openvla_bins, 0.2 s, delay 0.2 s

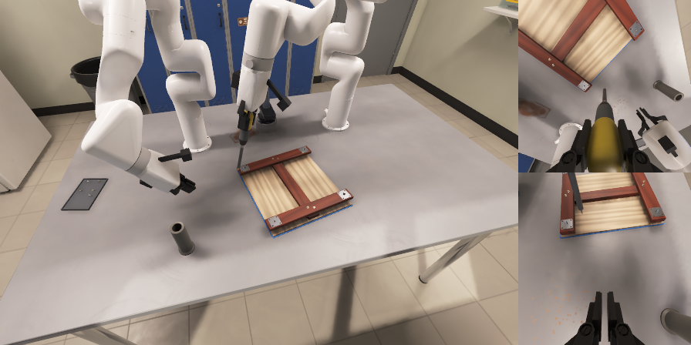R -223 39 728, 57 43 70, 27 70 -66, 7. L -34 -153 679, -19 73 65, -38 56 -74, 34. Camera 658, -2 -71 -71

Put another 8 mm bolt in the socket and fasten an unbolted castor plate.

94 126 135 127 119 143 24 124 123 150 131 147 128 0
